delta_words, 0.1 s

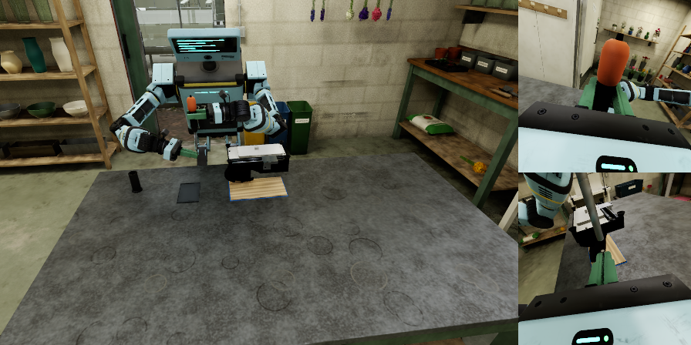R -277 640 1141, 96 26 -6, -6 -1 -100, 2. L -275 454 1137, -98 -1 -20, -20 0 98, 29. Base. Camera 1593, 0 54 84, 100 0 0

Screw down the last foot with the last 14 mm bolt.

R right 1 up 10 away 1 tipaway 1 tipright 1 close 2 L up 1 away 1 tipaway 0 close 29 B500500500
